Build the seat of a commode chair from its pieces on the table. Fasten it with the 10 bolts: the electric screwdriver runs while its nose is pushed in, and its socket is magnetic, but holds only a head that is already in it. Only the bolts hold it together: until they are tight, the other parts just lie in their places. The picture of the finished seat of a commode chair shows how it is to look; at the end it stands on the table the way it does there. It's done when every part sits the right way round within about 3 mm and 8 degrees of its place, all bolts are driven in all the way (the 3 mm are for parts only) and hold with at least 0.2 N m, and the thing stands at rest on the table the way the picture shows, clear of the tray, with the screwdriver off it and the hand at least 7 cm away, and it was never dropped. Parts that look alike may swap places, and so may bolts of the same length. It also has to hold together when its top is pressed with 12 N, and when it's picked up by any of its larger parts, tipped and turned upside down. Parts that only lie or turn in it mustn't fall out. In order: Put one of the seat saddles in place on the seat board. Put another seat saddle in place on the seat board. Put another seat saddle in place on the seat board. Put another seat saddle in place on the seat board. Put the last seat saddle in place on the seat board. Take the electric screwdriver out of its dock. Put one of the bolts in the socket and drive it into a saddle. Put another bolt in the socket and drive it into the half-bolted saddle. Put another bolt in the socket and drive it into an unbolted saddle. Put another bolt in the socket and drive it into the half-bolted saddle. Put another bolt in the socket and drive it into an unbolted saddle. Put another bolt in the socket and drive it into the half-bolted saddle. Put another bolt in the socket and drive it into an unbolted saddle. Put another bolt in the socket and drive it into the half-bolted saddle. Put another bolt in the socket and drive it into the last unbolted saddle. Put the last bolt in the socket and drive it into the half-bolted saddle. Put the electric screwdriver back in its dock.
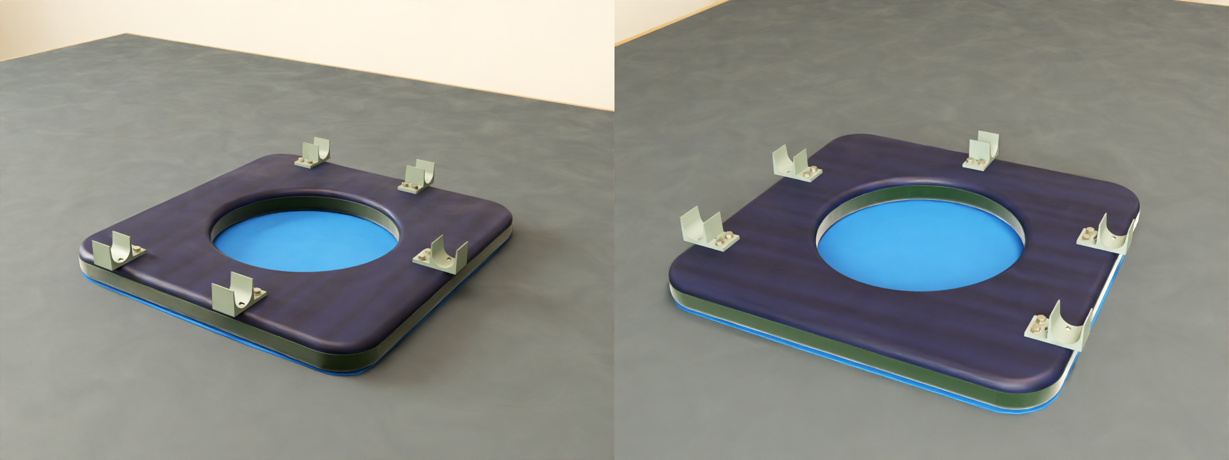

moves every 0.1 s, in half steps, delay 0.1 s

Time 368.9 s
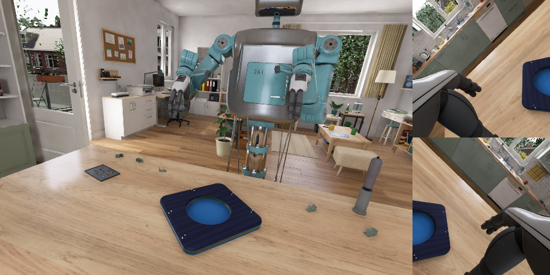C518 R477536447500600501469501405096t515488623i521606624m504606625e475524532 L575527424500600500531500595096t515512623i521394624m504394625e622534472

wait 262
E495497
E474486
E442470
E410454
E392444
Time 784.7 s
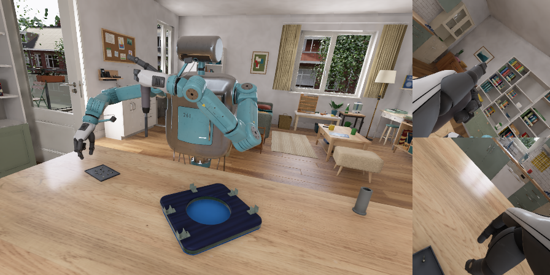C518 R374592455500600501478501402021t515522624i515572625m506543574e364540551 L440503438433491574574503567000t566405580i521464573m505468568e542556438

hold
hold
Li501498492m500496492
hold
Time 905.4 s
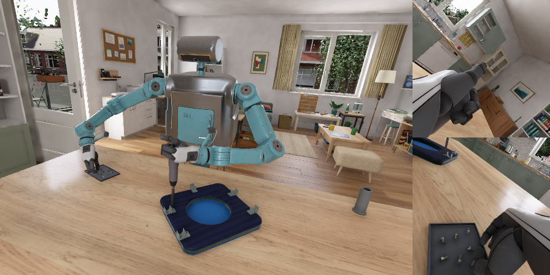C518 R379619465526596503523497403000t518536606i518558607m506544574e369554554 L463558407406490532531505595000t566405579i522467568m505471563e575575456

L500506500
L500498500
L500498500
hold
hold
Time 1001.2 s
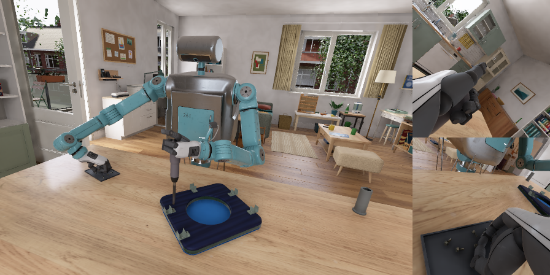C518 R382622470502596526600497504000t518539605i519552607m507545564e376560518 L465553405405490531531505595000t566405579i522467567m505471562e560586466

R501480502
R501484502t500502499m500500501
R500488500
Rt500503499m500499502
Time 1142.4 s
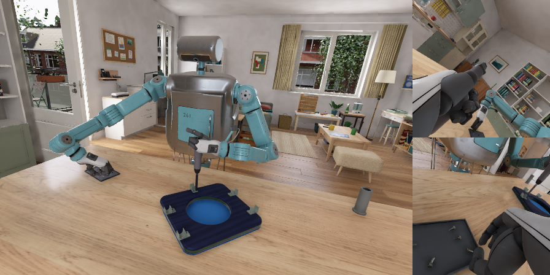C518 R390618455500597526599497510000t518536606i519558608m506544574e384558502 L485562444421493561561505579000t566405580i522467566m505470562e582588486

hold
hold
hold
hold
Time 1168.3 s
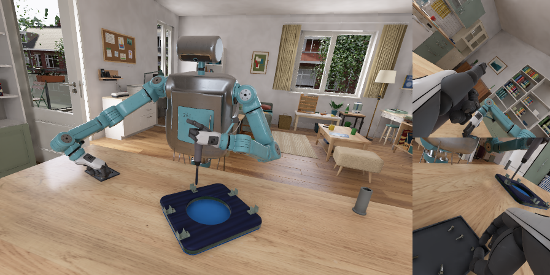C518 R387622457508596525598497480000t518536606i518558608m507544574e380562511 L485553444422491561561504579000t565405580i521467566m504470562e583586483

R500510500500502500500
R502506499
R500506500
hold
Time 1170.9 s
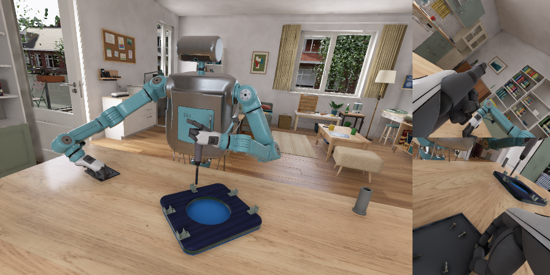C518 R387623457508597525598497479000t518539606i519555608m507544574e381562511 L485553444422491561561504579000t565405580i521467566m504470562e583586483

Rt500503500i501495500
Rt500503500
R499504503t500499500i500499500
R499502503t500502498i500498498m500500499
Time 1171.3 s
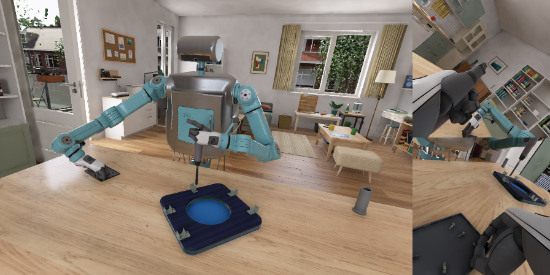C518 R387623457508597525598497479000t518540607i519553609m507544574e381562511 L485553444422491561561504579000t565405580i521467566m504470562e583586483

Rt500503497i500496497m500500497
R499500503t500503498
Rm500500497
Rm500500497
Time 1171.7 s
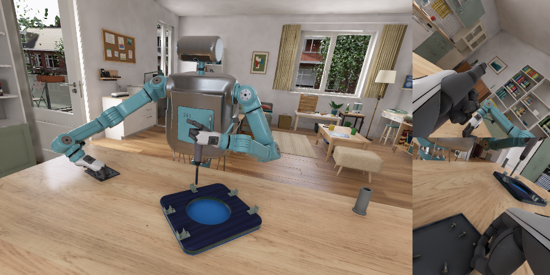C518 R387623457508596525598497479000t518540606i519553608m507544571e381562511 L485553444422491561561504579000t565405580i521467566m504470562e583586483

Rm500500497
Rm500500497
Rm500500497
Rm500500497
Rm500500497
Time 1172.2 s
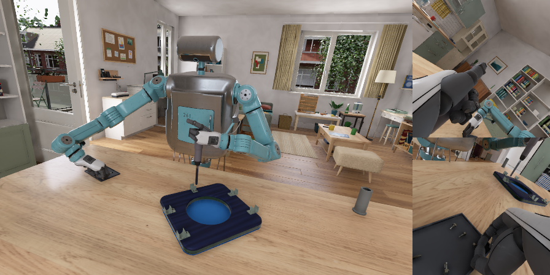C518 R387623457508596525598497479000t518540606i519553608m507544567e381562511 L485553444422491561561504579000t565405580i521467566m504470562e583586483

hold
R500496500i500497499
R500490500
R500482500t500502499m500500501
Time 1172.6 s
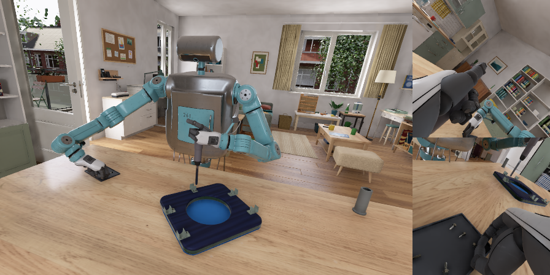C518 R387622457508596525598497479000t518540606i519553608m507544565e380562511 L485553444422491561561504579000t565405580i521467566m504470562e583586483

R500478500
R500480500e489490505
R500486500i500498499m499500501
R500492500
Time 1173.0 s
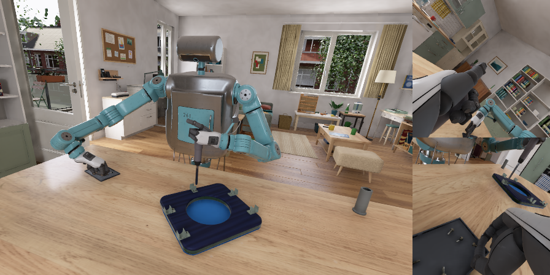C518 R387618457508596525598497479000t518540606i519552608m507544566e378560512 L485553444422491561561504579000t565405580i521467566m504470562e583586483

Rm500500501
Rm500500501
hold
hold
Rm500500501
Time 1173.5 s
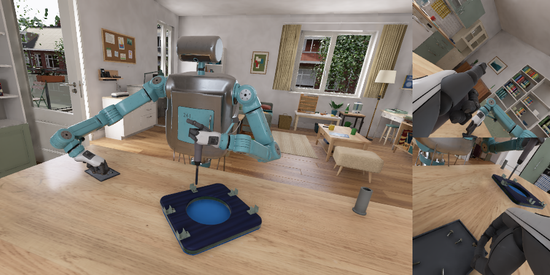C518 R387618457508596525598497479000t518540606i519552608m506544567e378560512 L485553444422491561561504579000t565405580i521467566m504470562e583586483

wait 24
R500498500 L500498500
R500492500 L497486499
R502482499 L497470497499502498500
R505468498502502499500 L495446498499504498500
R509458496506504499500 L492426497499506498500
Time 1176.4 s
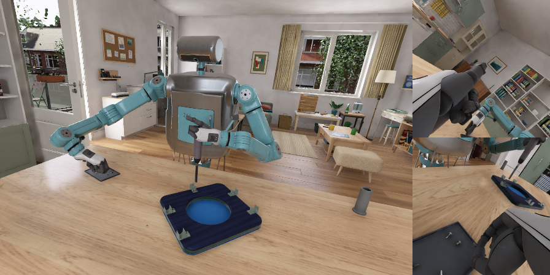C518 R388614457508596525598497479000t518540606i519552608m506544567e378559513 L484547443422491562562504578000t565405580i521467566m504470562e583585478

R515456489512510497500 L484414494500506500500
R521460484517514495500 L473416492500506500500
R529468481523518492500 L451434493500506500500
R532474479526522491500 L431456491500504500500
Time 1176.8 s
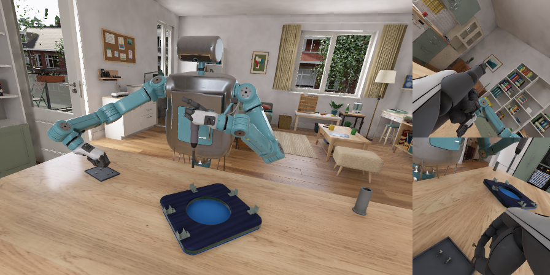C518 R392605454514592536595497469000t518540606i519552608m506544567e378557509 L478530442426490566566504575000t565405580i521467566m504470561e578579463

R535478476528524490500 L411478491500504500500
R535480476528524490500 L397492490
R538478477527522488500 L392500488499502498500
R539478479525522487500 L394500488499504498500
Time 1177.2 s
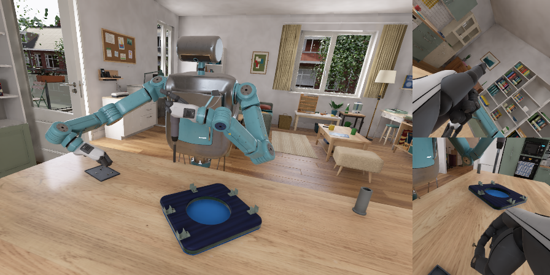C518 R401600450528582550588498453000t518540606i519552608m506544567e383557502 L458528440428490569569503573000t565405580i521467566m504470561e561577454

R538478477524524485500 L404486490500504500500
R537480479523524483500 L417470490500502500500
R533482481523524483500 L441444491499504498500e456446454
R534486483522524481500 L462422493499504498500e474430446
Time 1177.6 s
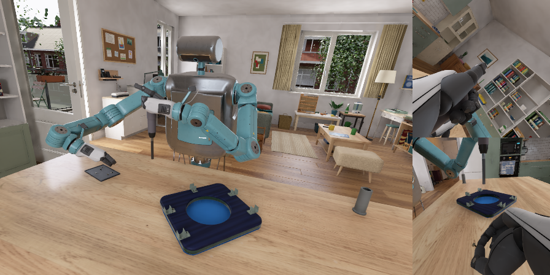C518 R409596446546568557579498438000t518540606i519552608m506544567e386558498 L441521438431489572572503570000t565405580i521467566m504470562e545570447

R536486482522524481500 L481412495500504500500e487424447
R536488482522524480500 L490418498500504500500e492430458
R533488481519524479500 L497438497
R533490481519524479500 L497458499499502498500
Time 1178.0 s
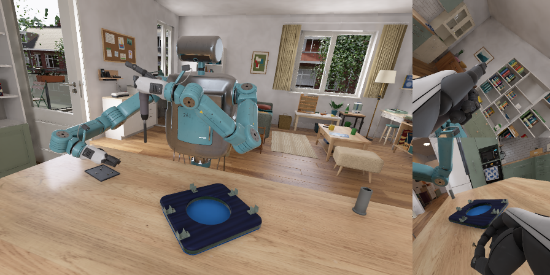C518 R418592441567548556565498424000t518540606i519552608m506544567e389561498 L438504438433489574574503567000t565405580i521467566m504470561e542556438

R536488482519524479500 L497480499
R537488484518524477500 L500492500
R537488484516524476500
R537490484513524475500e505528526 L500498500498500501500
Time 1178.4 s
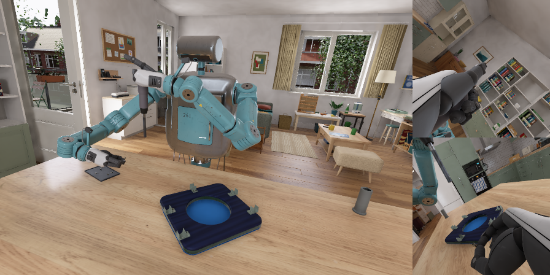C518 R425589438581531550552499415000t518540606i519552608m506544567e391567502 L438502438434489574574502567000t565405580i521467566m504470561e542554437

R537492484513524475500 L500500500
R534494483513524475500
R537496484512524473500
R538496483511524471500
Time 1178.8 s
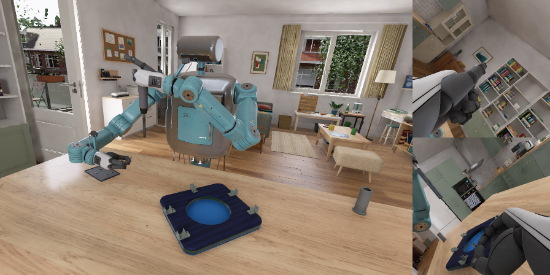C518 R433587433592511537537499407000t518540606i519552608m506544567e393573508 L438502438434489574574503567000t565405580i521467566m504470561e541555437

R538496483509524472500
R539496485508524473500
R539496485507526471500
R539498485507524471500
